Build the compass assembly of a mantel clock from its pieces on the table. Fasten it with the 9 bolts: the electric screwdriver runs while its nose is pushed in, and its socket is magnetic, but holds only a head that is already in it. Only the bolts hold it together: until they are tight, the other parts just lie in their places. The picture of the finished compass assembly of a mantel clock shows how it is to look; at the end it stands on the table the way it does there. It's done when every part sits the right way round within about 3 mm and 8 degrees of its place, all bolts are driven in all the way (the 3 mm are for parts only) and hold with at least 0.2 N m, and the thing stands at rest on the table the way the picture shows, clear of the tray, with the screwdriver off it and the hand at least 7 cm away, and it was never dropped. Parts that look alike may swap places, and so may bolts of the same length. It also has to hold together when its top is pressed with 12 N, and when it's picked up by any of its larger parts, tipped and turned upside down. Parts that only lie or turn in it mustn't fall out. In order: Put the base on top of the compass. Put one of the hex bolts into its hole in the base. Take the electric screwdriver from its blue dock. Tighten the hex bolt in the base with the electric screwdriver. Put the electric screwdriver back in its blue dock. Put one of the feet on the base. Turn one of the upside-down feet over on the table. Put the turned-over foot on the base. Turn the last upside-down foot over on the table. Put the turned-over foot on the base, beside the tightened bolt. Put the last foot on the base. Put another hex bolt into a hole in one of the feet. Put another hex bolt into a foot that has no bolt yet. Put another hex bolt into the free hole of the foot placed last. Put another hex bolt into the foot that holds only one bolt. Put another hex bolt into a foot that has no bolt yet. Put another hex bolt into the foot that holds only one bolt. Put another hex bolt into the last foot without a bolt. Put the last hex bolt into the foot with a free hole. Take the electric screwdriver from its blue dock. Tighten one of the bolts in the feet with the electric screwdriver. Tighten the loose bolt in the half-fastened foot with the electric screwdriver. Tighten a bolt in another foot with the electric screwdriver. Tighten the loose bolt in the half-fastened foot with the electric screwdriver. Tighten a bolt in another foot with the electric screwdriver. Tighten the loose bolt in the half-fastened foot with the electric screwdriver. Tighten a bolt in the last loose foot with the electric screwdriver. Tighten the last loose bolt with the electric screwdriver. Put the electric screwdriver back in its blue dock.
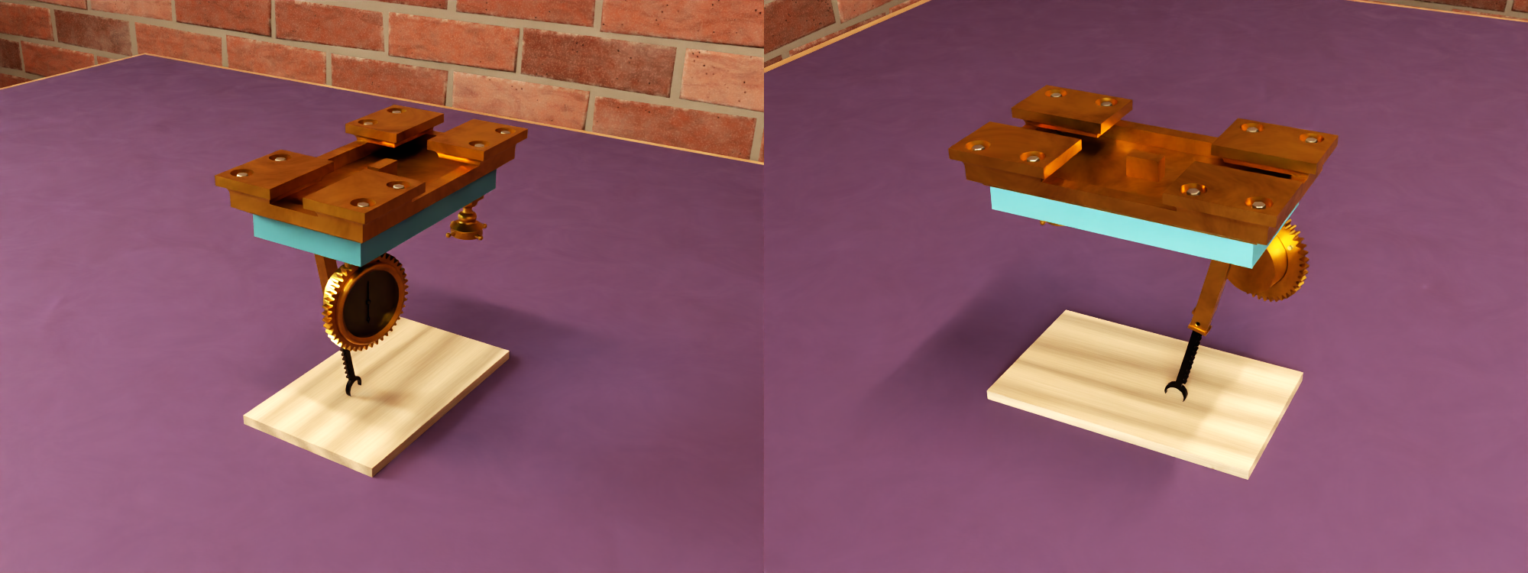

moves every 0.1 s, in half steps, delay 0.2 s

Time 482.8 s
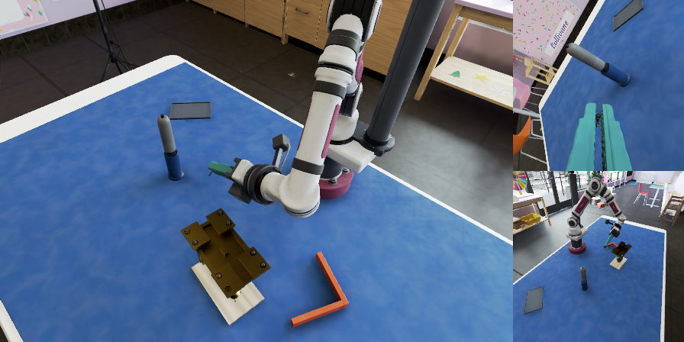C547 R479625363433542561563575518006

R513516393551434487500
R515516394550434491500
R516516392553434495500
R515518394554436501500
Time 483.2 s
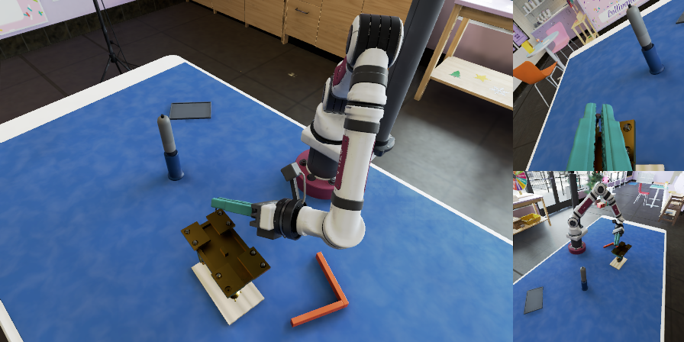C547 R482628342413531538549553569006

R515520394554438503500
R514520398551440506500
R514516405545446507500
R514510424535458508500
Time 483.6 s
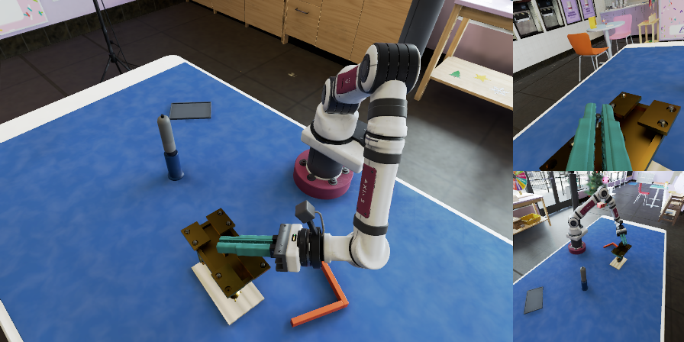C547 R484631322402520507511520597006

R512508446525470506500
R506506471512482503500
R503504488
hold
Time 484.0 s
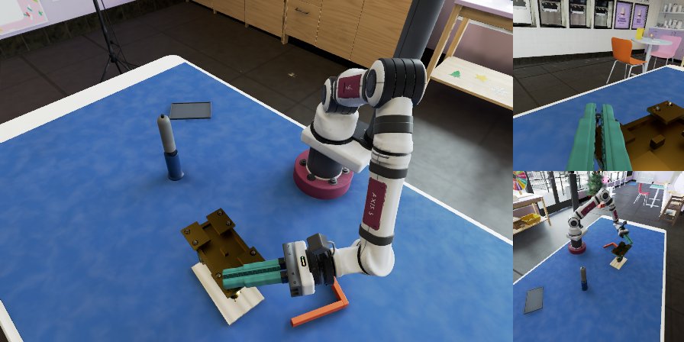C547 R487633310402517489489502599006

R500500500
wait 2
R500500500502500501500
hold
R500500500500500500500
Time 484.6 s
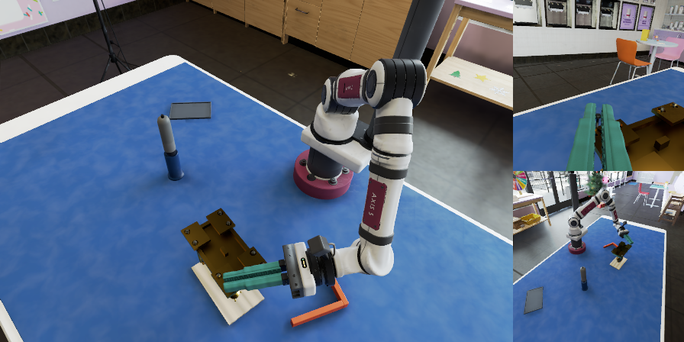C547 R487633310402517488488501599006

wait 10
R500504500
R500506500
R500510500
R502512501
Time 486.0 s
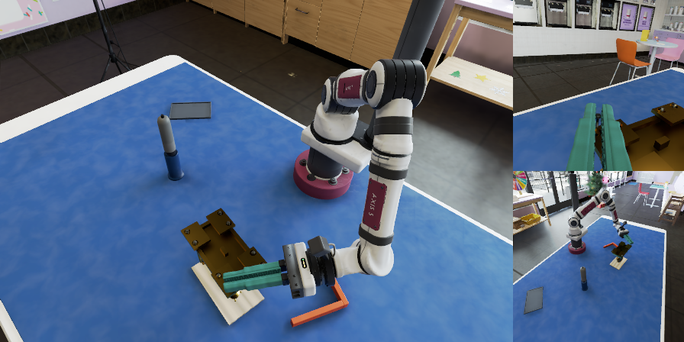C547 R487634310402517488488501599006

R502510501
R500508500
R499506502
R499506502
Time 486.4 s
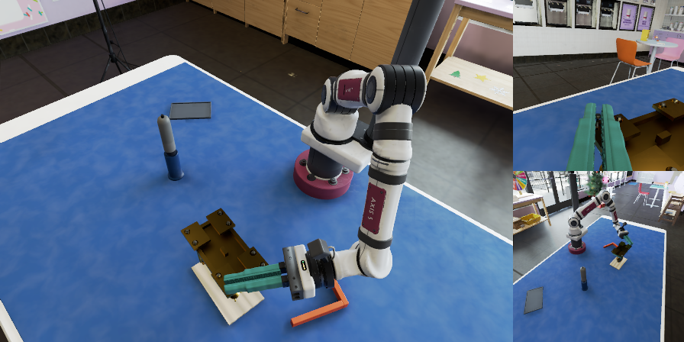C547 R487636310402516488488501599006

hold
hold
hold
hold
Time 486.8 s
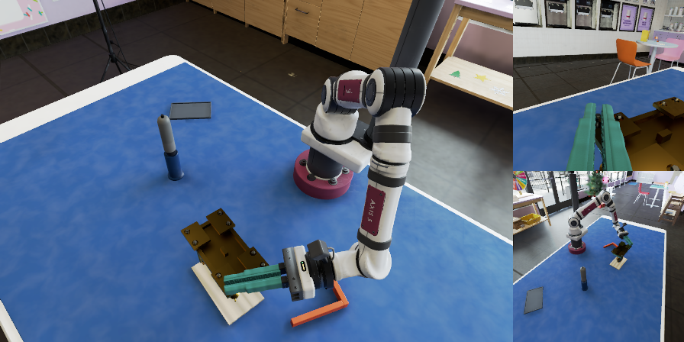C547 R487636310402516488488502599006

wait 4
R500504500
R500500500
R502498501
hold
R501498498
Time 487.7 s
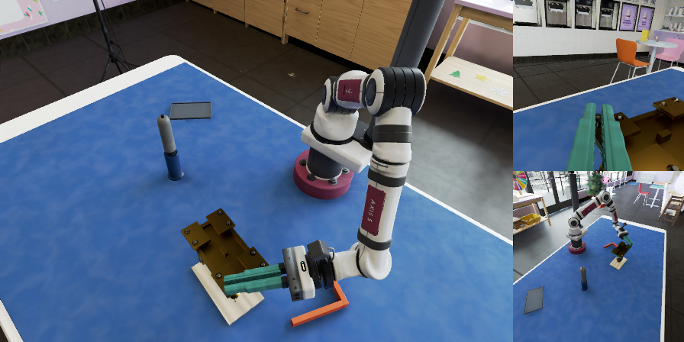C547 R487636310402517488488501599006

hold
R500502500
R500504500
R500506500
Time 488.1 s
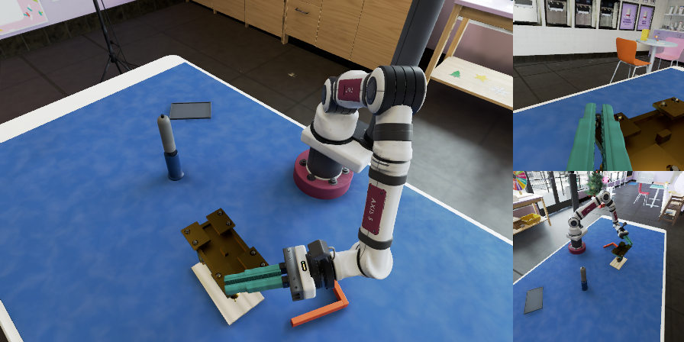C547 R487636310402517488488501599006

hold
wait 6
R500502500
R500504500500500500514
R500504500500500500507
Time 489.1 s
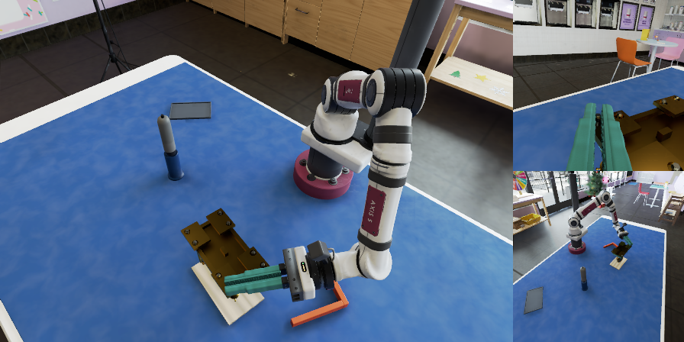C547 R487637310402517488488501599006

hold
R500500500
hold
hold
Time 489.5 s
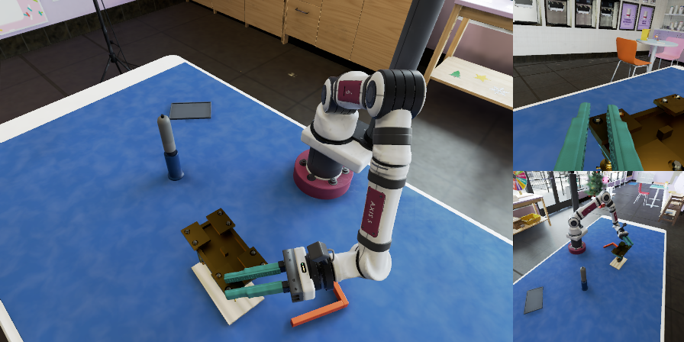C547 R487637310402517488488501599013

hold
hold
hold
hold
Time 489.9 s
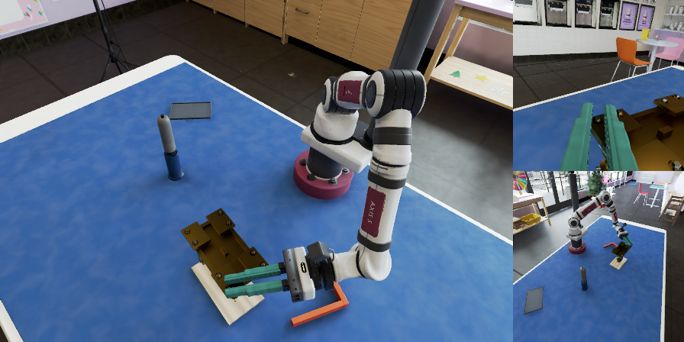C547 R487637310402517488488501599013

hold
hold
hold
hold
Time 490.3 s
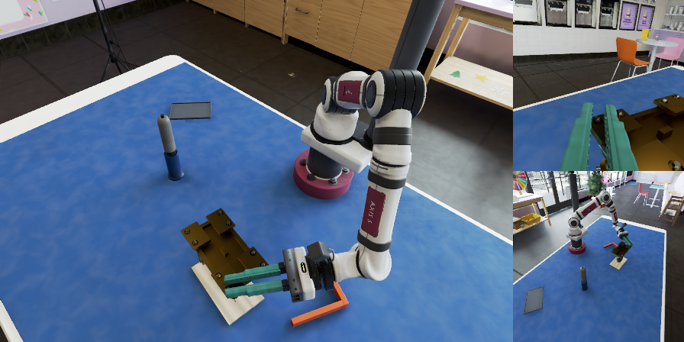C547 R487637310402517488488501599013

hold
hold
hold
hold
